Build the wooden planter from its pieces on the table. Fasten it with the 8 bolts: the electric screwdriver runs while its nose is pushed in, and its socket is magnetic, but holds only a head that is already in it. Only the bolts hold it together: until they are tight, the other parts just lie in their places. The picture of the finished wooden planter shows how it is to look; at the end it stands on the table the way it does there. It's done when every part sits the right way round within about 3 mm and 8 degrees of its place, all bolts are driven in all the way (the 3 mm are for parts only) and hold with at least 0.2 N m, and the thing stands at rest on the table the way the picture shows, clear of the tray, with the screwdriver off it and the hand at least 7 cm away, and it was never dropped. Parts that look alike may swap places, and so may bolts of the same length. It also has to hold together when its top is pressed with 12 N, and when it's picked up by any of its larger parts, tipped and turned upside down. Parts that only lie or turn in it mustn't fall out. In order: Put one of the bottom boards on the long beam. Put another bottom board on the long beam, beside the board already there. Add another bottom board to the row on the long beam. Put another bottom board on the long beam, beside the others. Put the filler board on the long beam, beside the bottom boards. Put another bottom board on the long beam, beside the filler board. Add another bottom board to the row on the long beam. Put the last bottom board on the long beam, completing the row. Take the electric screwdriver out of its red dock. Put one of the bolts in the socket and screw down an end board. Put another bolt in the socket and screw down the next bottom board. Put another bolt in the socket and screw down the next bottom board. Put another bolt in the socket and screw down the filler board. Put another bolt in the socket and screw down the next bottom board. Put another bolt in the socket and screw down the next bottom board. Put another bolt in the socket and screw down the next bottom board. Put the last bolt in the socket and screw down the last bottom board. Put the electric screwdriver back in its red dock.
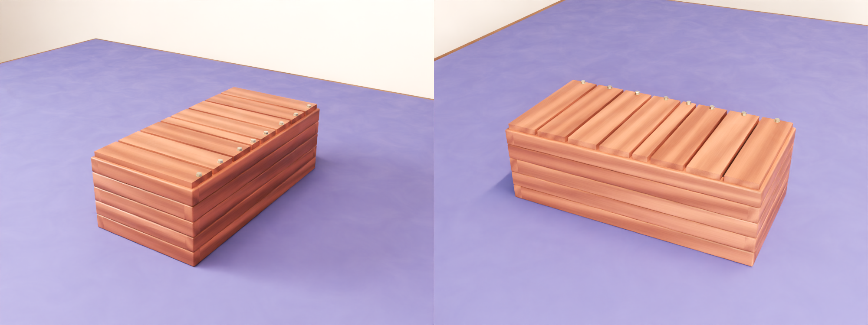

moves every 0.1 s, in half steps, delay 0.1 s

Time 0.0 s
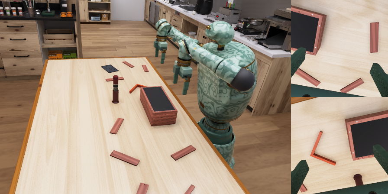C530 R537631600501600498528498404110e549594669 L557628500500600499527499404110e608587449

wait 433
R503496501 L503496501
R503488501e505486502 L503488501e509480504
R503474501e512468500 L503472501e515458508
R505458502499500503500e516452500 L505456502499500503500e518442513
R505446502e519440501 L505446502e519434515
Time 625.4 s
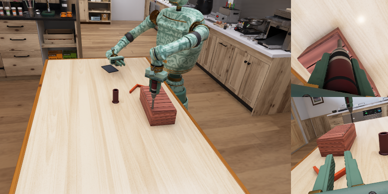C530 R474662644551500414414499449018e477639751 L528646515499600500416499554033e579582565

hold
hold
L500506500
L500508500
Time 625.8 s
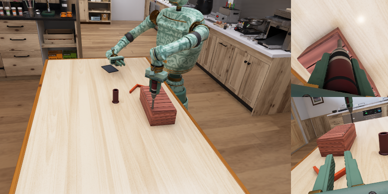C530 R474662644551500414414499449018e477639751 L528646515499600500416499554033e579582565

hold
hold
hold
hold
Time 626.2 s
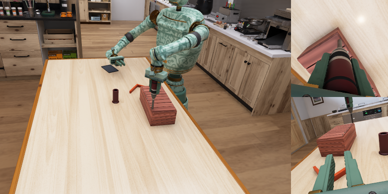C530 R474662644551500414414499449018e477639751 L528646515499600500416499554033e579582566

hold
L500508500
hold
hold
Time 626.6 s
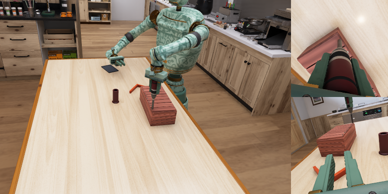C530 R474662644551500414414499449018e477639751 L527646515499600500416499554033e579582566

hold
L502508499
hold
hold
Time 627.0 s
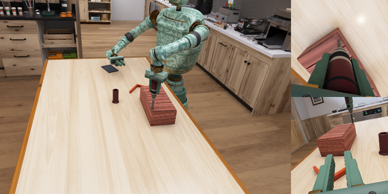C530 R474662644551500414414499449018e477639751 L527646515499600500416499554033e579583566

hold
hold
hold
hold
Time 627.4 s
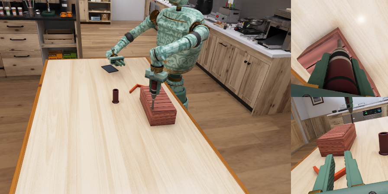C530 R474662644551500414414499449018e477639751 L528647515499600500416499554033e579583565

L500508500
hold
hold
hold
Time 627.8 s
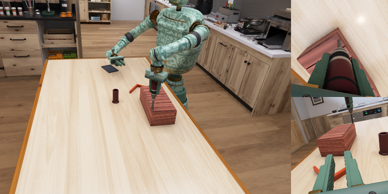C530 R474662644551500414414499449018e477639751 L527647515499600500416499554033e579583566

hold
hold
hold
L500508500
